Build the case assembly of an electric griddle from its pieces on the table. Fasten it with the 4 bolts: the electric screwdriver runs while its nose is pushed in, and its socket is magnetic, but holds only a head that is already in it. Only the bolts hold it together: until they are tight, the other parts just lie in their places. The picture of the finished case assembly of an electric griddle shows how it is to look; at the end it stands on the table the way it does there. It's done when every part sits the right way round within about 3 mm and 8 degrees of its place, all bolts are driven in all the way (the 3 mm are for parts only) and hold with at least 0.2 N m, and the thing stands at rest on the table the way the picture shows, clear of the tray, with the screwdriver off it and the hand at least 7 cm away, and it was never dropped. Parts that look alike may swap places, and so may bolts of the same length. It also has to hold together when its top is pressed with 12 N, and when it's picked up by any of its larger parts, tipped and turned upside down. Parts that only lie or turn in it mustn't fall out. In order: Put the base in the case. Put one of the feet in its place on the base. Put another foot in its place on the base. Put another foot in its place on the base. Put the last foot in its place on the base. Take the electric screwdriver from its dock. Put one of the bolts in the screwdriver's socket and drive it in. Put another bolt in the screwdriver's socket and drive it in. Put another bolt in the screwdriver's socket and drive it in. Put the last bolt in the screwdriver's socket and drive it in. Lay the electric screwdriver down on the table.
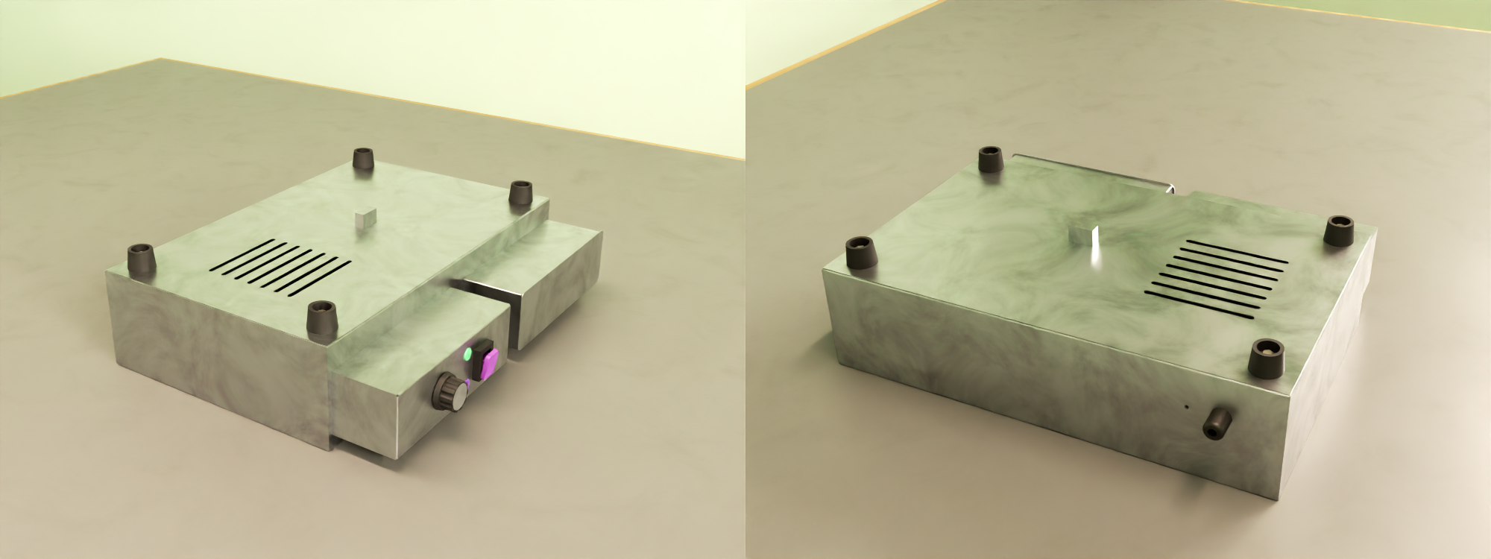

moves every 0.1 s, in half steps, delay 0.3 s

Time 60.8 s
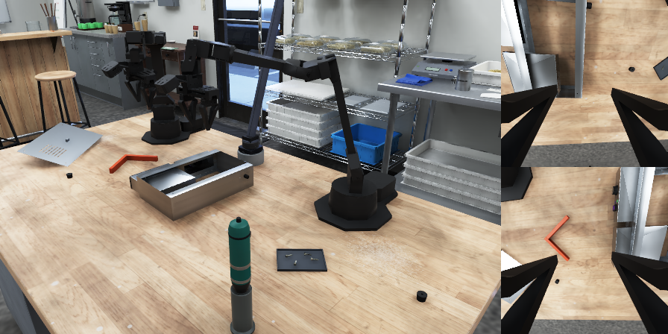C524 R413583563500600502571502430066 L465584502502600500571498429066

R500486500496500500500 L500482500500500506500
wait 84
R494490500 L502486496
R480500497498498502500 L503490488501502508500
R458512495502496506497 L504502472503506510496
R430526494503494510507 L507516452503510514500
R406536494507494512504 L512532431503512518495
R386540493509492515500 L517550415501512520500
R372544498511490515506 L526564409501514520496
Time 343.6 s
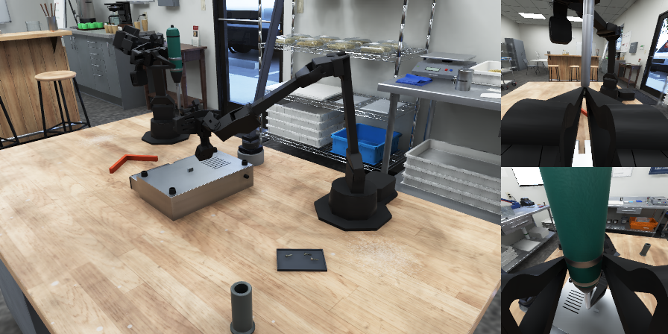C524 R449546533585528455455494411037 L443579530431493572572496569001

L510446501
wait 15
L510448501503500512521
R501470510492500497500 L508454501
R503468510 L506460498503500510500
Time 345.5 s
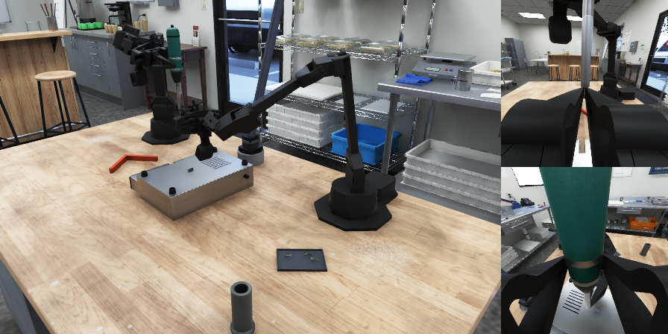C524 R449546533585528455455494411037 L443579530431494572572496569001

R507466512 L502466494503498508500
R509464515 L500474494
R509464515492500495500 L500476494502498506500
hold
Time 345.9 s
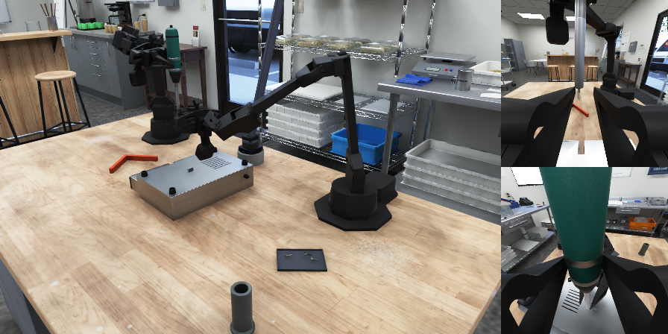C524 R448546533584528454454493411037 L443579530431493572573497569022

hold
hold
hold
hold
hold
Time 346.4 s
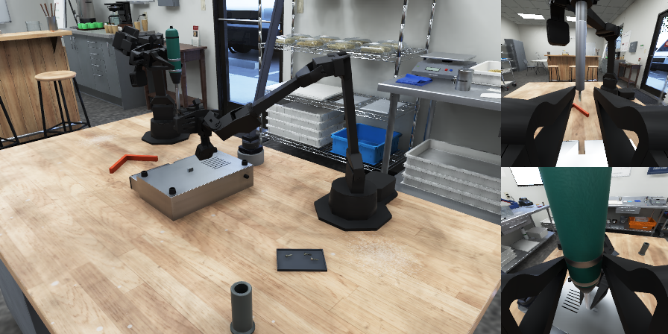C524 R448547532584529454454494411037 L443579530431493572573497569022

hold
hold
hold
hold
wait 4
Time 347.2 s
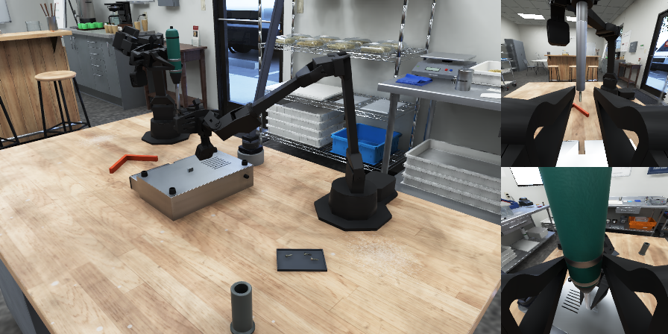C524 R448547533584529454454494411037 L443579530431493572573497569022

hold
hold
hold
hold
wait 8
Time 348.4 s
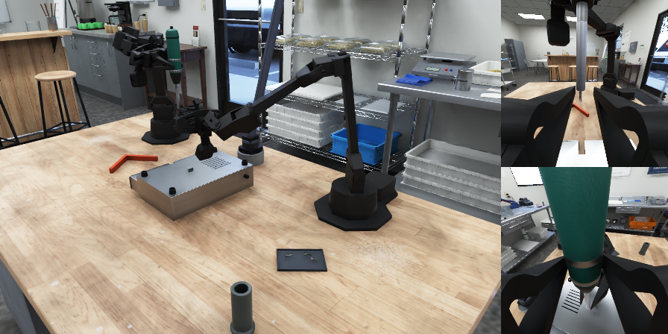C524 R448547533584529454454494411037 L443579530431493572573497569022

hold
hold
hold
hold
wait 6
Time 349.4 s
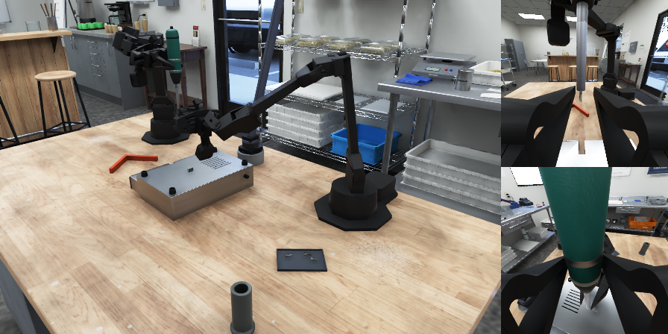C524 R448547533584529454454494411037 L443579530431493572573497569022

hold
hold
hold
hold
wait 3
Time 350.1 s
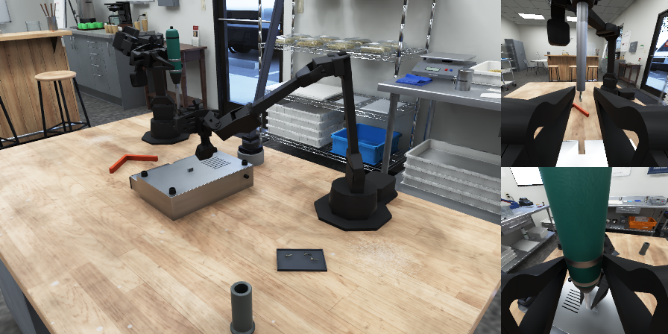C524 R448547533584529454454494411037 L443579530431493572573497569022

hold
hold
hold
hold
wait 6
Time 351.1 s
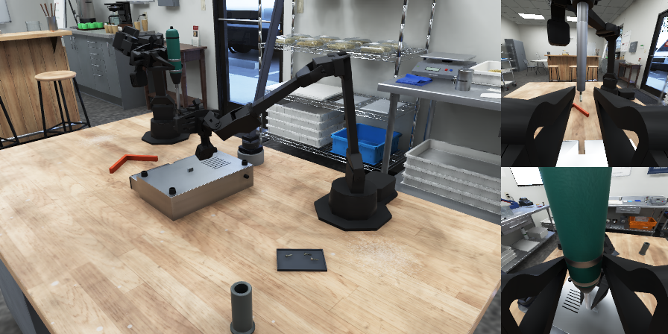C524 R449547533584529454454494411037 L443579530431493572573497569022

hold
hold
R507458516 L502476496502500506504
R513466523490496497500 L506474492
R518474531490492497500 L511470491501500508511
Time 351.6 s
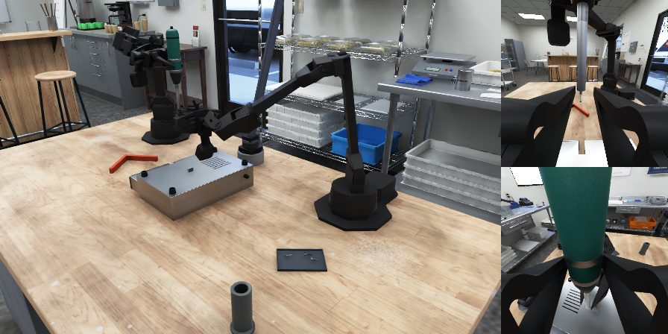C524 R449547533584529454454494411037 L443579530431493572573497569022

R531490546490484499500 L517472483
R544502563492476499500 L523470477501498508517
R559512580492466499500 L530470472
R568520591492460499500 L534472466501500508517
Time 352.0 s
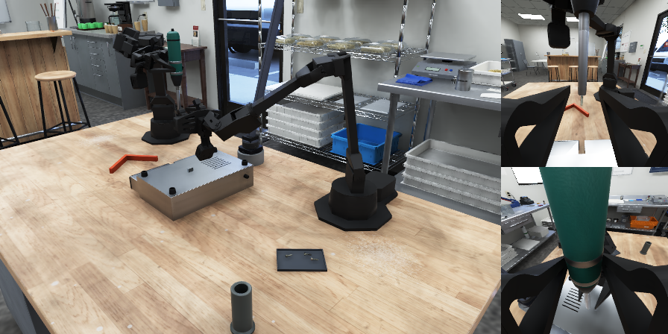C524 R449549533585530456456494411037 L444579530431493572573497569037

R572526599492456497500 L542476471500502506500
R570530603492456495500 L550484477498504506505
R562530602492456494500 L562496496496510504500
R554530598493458492500 L577510517494518502500
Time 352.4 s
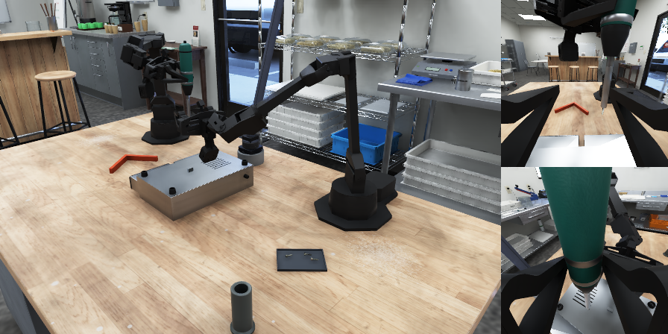C524 R457559542590532471472494404037 L447579526431492572573497569063

R547534585495464490500 L590518536492524499500
R542542567499472490500 L599522546492528497500
R533542546 L597522548492528497500
R524538526 L591520546492526497500
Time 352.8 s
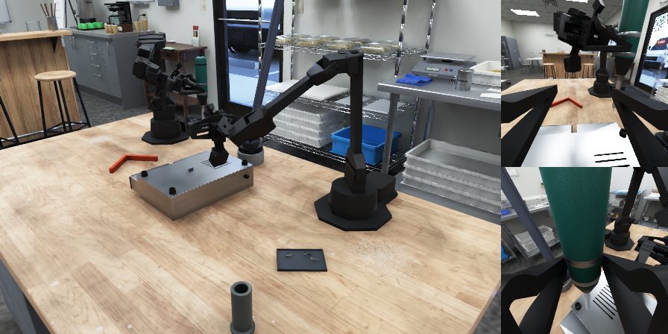C524 R466571556594532494495494400037 L456582526435495576576497564066

R515526509498496494500 L576514537494520500500
R508512501 L558504526496516502500
R506498498 L537496516
L521490509500506504500
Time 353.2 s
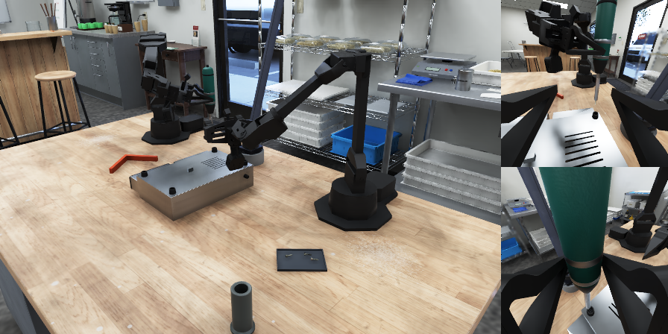C524 R470581563595531503505495400037 L470589532446502584584496554066

R506480500
hold
L508482505
hold
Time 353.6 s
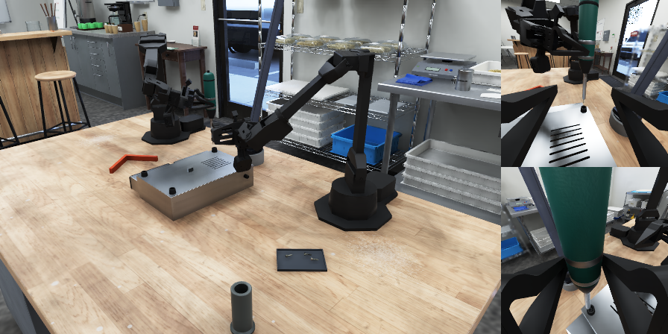C524 R470585563595531504506495400037 L475591534451504587587496549066

hold
hold
hold
hold
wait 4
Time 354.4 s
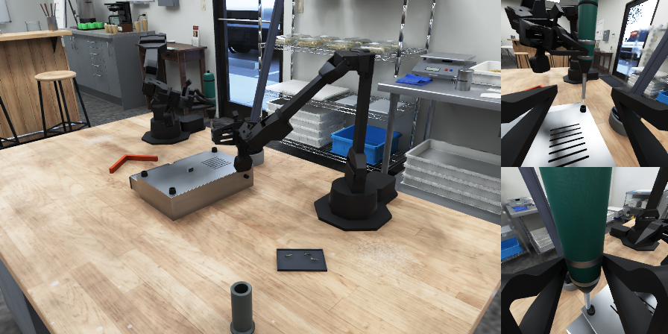C524 R470585563595531504506495400037 L475591534451504587587495549066

hold
hold
hold
hold
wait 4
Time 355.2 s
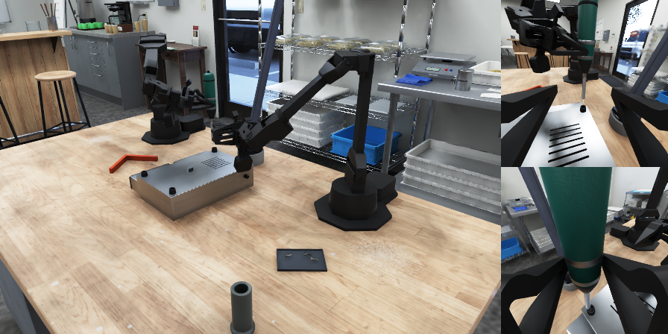C524 R470585563595531504506495400037 L475591534451504587587495549066

hold
R506478500
R508484497
R508492493
R511496491
R510496493
hold
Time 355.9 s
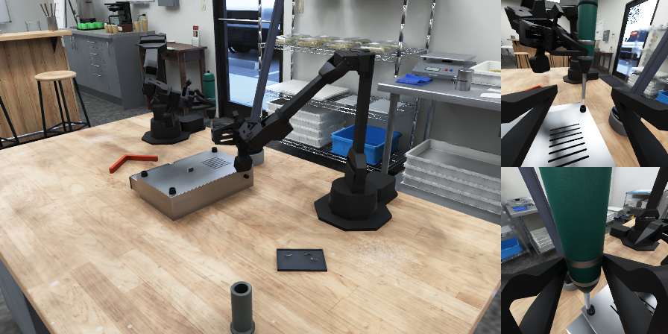C524 R470585563595531504506495400037 L475591534451504587587495549066

hold
hold
hold
hold
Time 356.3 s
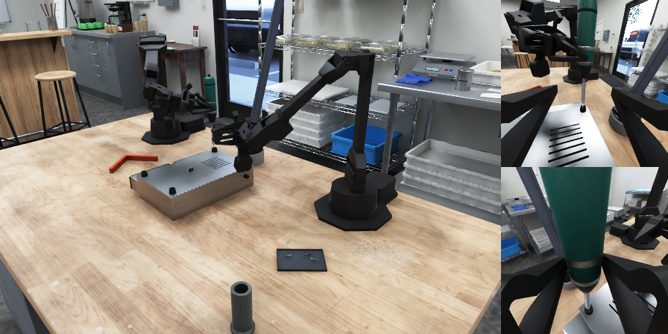C524 R471588562595531504506495400037 L475591534451504587587495549066

hold
hold
hold
hold
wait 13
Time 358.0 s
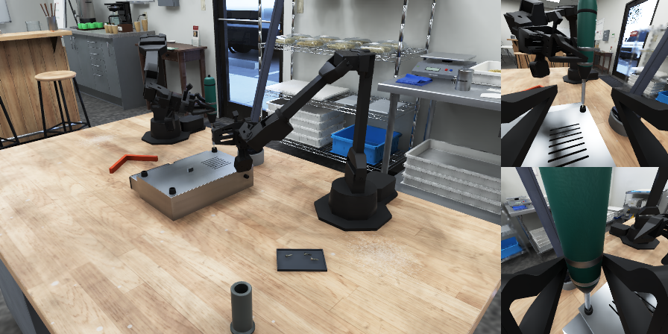C524 R471588562595531504506495400037 L475591534451504587587495549066

hold
R508476499
hold
hold
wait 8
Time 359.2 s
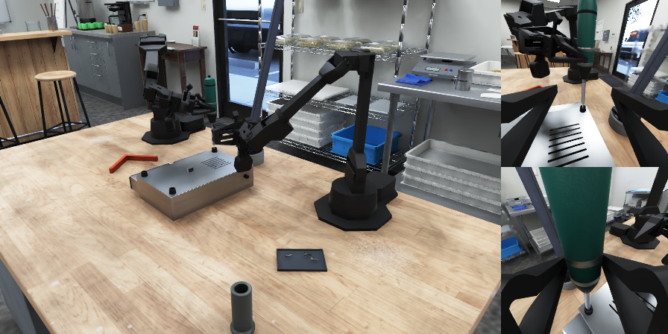C524 R471588562595531504506495400037 L475591535451504587587495549066

hold
hold
hold
hold
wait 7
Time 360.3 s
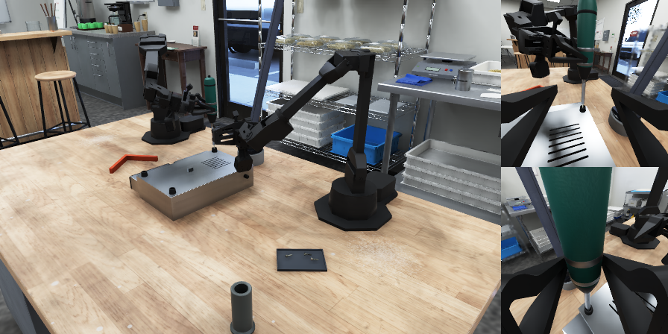C524 R471588562595531504506496400037 L475591535451504587587495549066

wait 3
R508474499
R508476499
R508478497
R508480495
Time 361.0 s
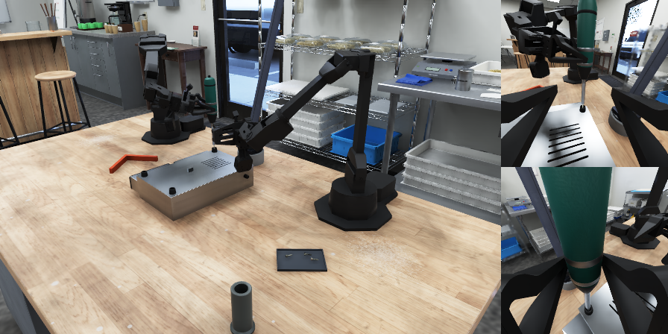C524 R471588562595531504506496400037 L476591535451504587587495549066

R508480495
R508478495
hold
hold
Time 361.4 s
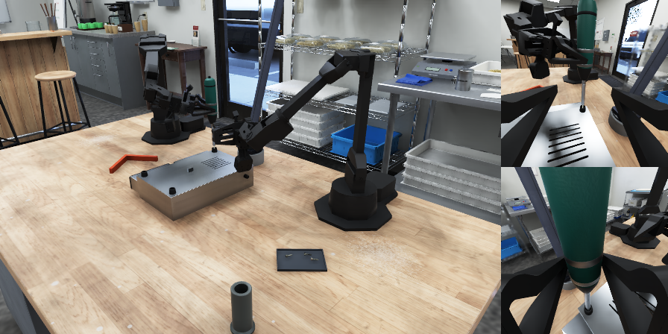C524 R471589561595531504506496400037 L476591535451504587587495549066

hold
hold
hold
hold
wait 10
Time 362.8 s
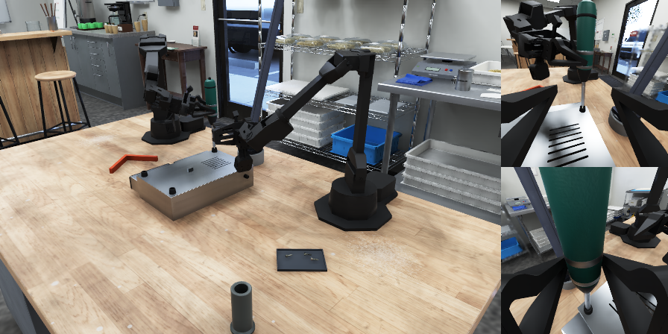C524 R471590561595531504506496400037 L476591535451504587587495549066

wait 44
R506472498
R506476498
R504482500
R502488502
R500492504
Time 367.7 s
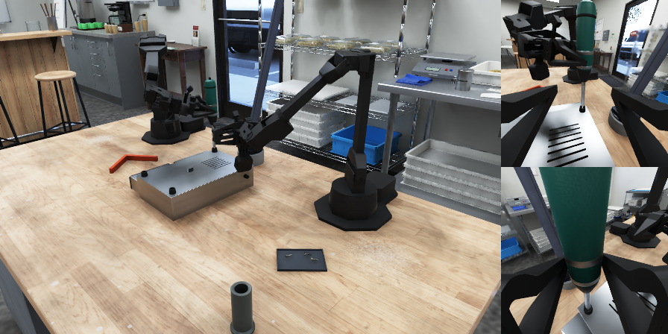C524 R471590561595531504506496400037 L476591535451504587587495549066

R500492502
hold
hold
hold
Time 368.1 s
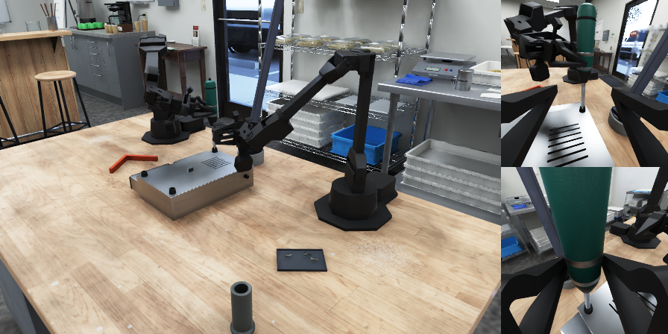C524 R471591562595531504506495400037 L476591535451504587587495549066

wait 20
R500480498
R500474496
R500470494
R502464494
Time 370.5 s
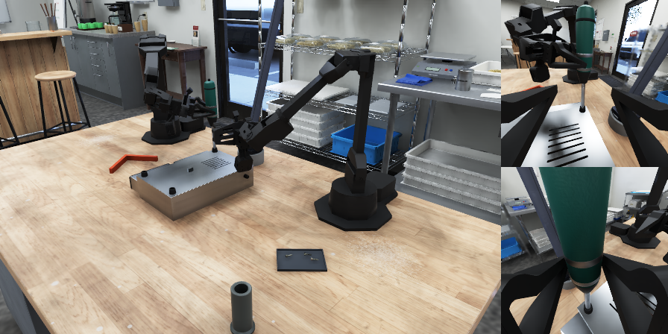C524 R471591562595530504506495400037 L476591535451504587587495549066

R503462492
hold
hold
hold
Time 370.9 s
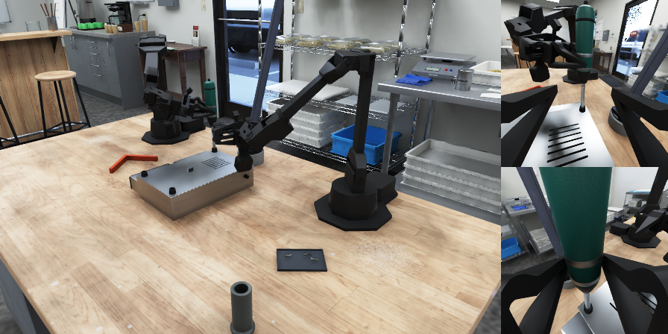C524 R471591561595530504506496400037 L476591535451504587587495549066

hold
hold
hold
hold
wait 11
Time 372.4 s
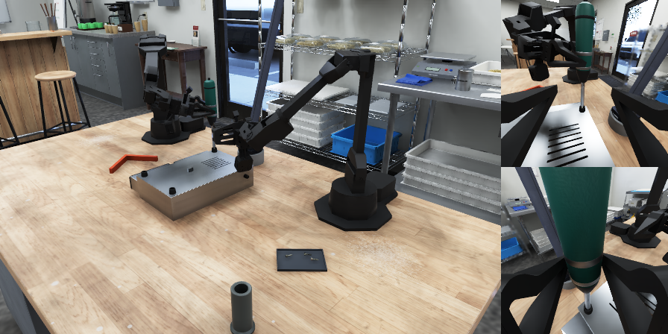C524 R471590561595530504506496400037 L476591535451504587587495549066

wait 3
R502472496
R504476498
R504482500
R506488502
R506490502
R508488505
R508486503
hold
hold
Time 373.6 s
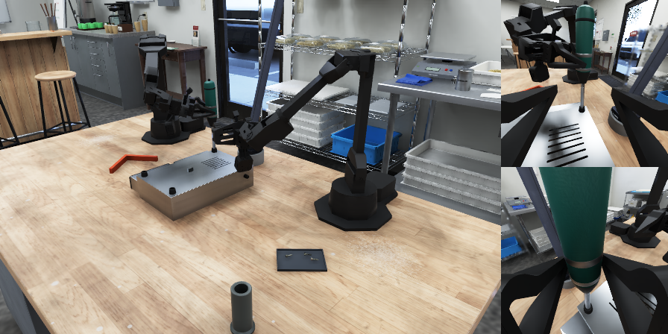C524 R471591561595530504506495400037 L476591535451504587587495549066

hold
hold
hold
hold
hold
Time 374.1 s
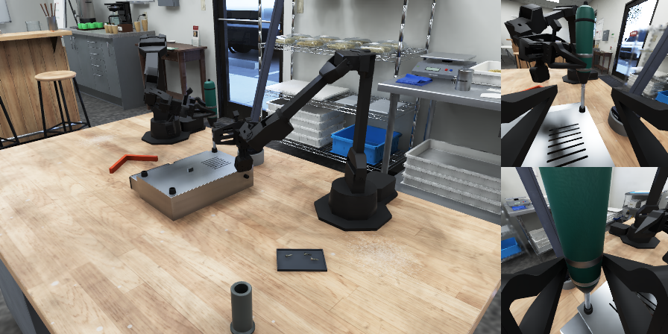C524 R471591561595530503505495400037 L476591535451504587587495549066

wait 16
R506482502
R506478502
R504472500
R502466498
R502462496
R500460496
hold
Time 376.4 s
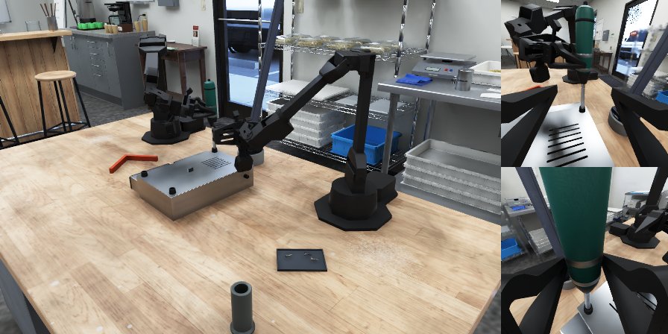C524 R471591561595530503505495400037 L476591535451504587587496549066

hold
hold
hold
hold
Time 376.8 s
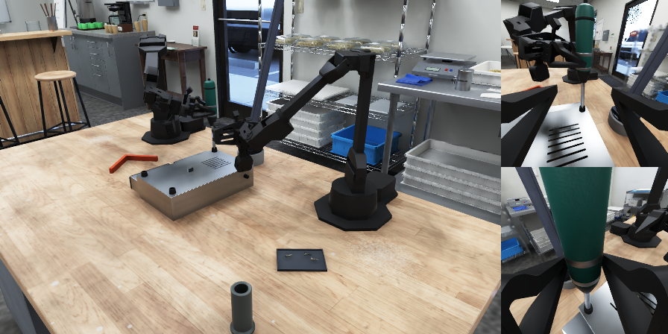C524 R471591561595530505506497400037 L476591535451504587587496549066

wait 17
R502470496
R504472496
R504476496
R506478498
hold
hold
hold
hold
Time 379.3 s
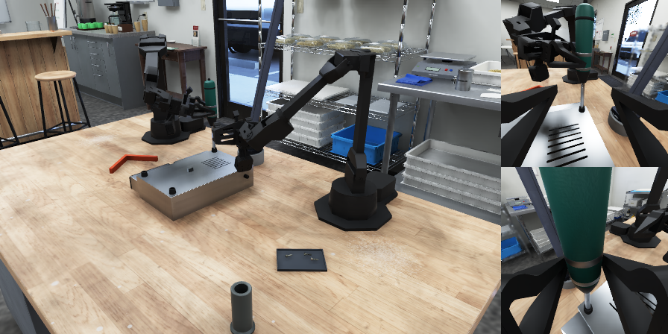C524 R471591561595531504506496400037 L476591535451504587587496549066

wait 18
R506476498
R506478496
hold
R506478496
hold
hold
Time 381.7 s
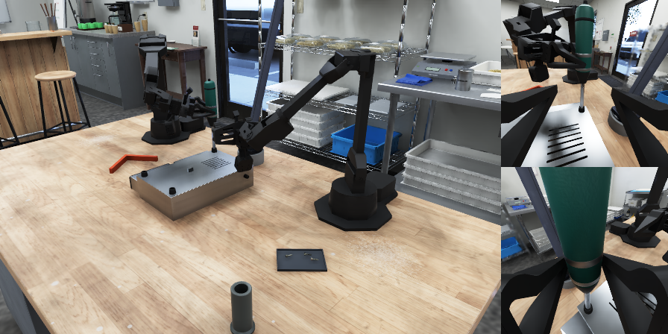C524 R471591561595531504506496400037 L476591535451504587587496549066

hold
R504476496
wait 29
L494482502502498504500
L478482503502492504500
L456482501500482500492
L428480501500468498500
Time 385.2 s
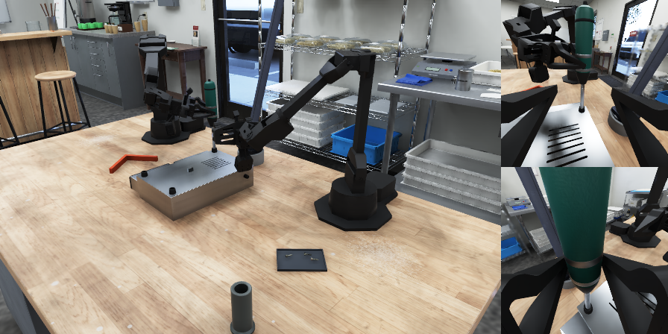C524 R471591561595531504506496400037 L476591535451504587587496549066

L406482496499456492489
L392484491499444484500
L391490487500436476492
L399500486502432466500
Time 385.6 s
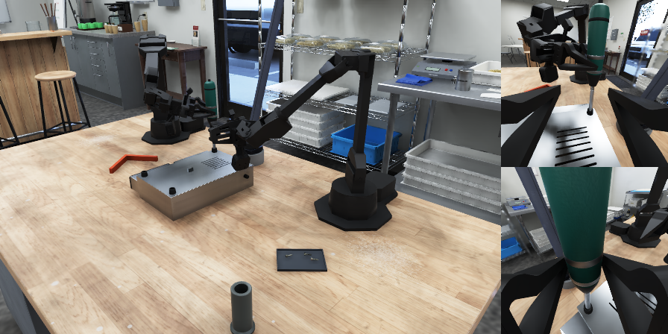C524 R471591561595531504506496400037 L470591535442506581581494558054

L415512489507434460492
L434524496509438452500
L458528505509448452492
L479522513509462460500
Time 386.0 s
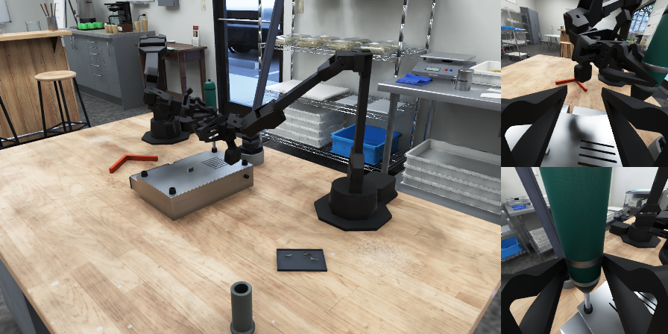C524 R471591561595531504506496400037 L454593532420518557555484582037

L493514516508474470500
L499506514508482476500
L501504514507484478500
L503504518507486478500
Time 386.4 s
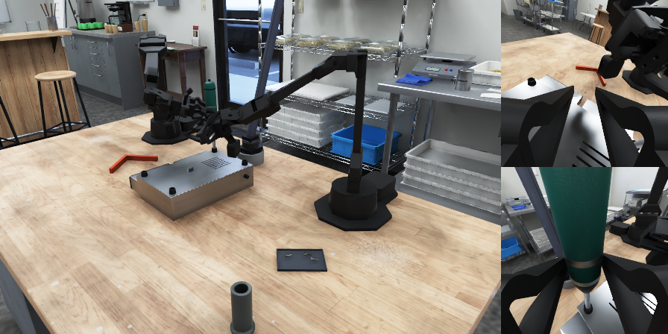C524 R471591561595531504506496400037 L448600532415538535525471592026

L507504520508486476492
L518510525508484470500
L532520538508486464500
L547524549509486456492
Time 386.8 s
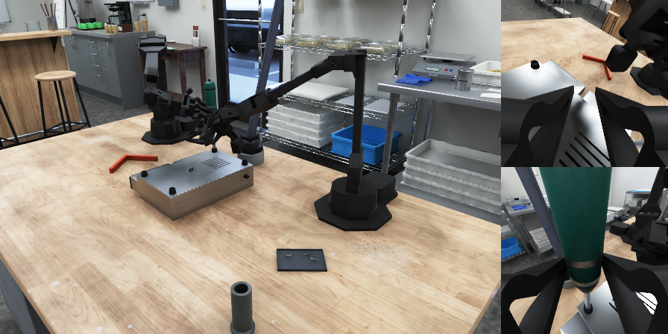C524 R471591561595531504506496400037 L449604534418550529512466593026

L566528562509486448500
L584530571510488441496
L595528578510492441500
L592524572509496446495
